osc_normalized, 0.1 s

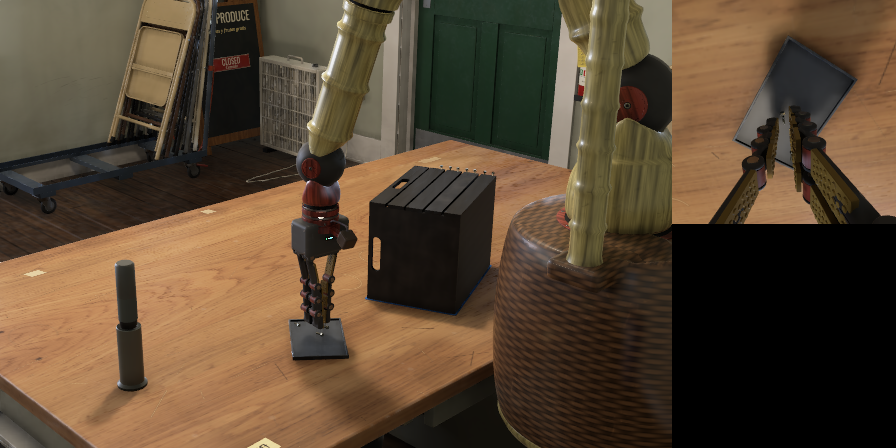R 480 199 46, 0 1 -100, 11 99 1, 12. Base. Camera -644 1264 778, 67 -66 -34, -70 -72 1

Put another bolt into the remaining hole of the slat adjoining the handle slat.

[0.001, 0.000, -0.011, -0.001, 0.001, 0.014, 0.82, 0.000, 0.000, 0.000]
